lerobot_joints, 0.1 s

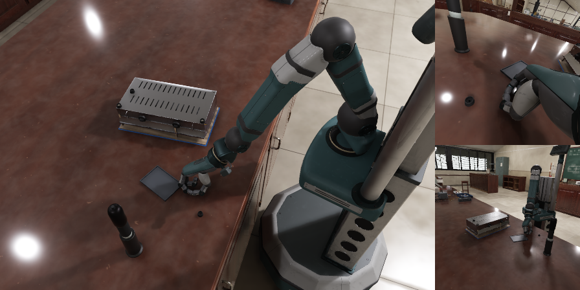R joints -47 22 127 -13 40, 391 410 -1, -13 43 -89, 96 28 -1, 0, tips 18 39 106, 19 51 108, 7 44 67. Torso joints 439. Base. Camera 13 847 944, 34 -53 -78, -84 -53 -1
{"j1.pos": -47.5, "j2.pos": 21.6, "j3.pos": 127.4, "j4.pos": -13.2, "j5.pos": 40.3, "grip.pos": 0, "thumb_x.pos": 18.0, "thumb_y.pos": 38.7, "thumb_z.pos": 106.3, "index_x.pos": 19.5, "index_y.pos": 51.2, "index_z.pos": 108.0, "middle_x.pos": 6.7, "middle_y.pos": 44.3, "middle_z.pos": 66.5, "t1.pos": 438.7, "forward.pos": 0.0, "left.pos": 0.0, "turn_left.pos": 0.0}

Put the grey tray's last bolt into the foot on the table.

{"j1.pos": -47.5, "j2.pos": 21.8, "j3.pos": 127.4, "j4.pos": -13.4, "j5.pos": 40.3, "grip.pos": 0, "thumb_x.pos": 18.1, "thumb_y.pos": 41.1, "thumb_z.pos": 105.1, "index_x.pos": 19.5, "index_y.pos": 48.8, "index_z.pos": 106.2, "middle_x.pos": 6.7, "middle_y.pos": 43.9, "middle_z.pos": 66.5, "t1.pos": 438.8, "forward.pos": 0.1, "left.pos": 0.0, "turn_left.pos": 0.0}
